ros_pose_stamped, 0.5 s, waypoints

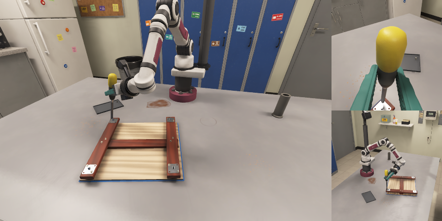R 364 -238 162, -38 -83 -41, -86 48 -18, 29. Camera 867 158 434, -81 -26 -52, -29 96 -2
pose: {position: {x: 0.3637, y: -0.2377, z: 0.1618}, orientation: {x: 0.379, y: -0.748, z: 0.339, w: 0.426}}
gripper: {position: 0.0294}

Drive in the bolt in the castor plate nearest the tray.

pose: {position: {x: 0.3672, y: -0.2429, z: 0.1637}, orientation: {x: 0.391, y: -0.748, z: 0.321, w: 0.430}}
gripper: {position: 0.0000}
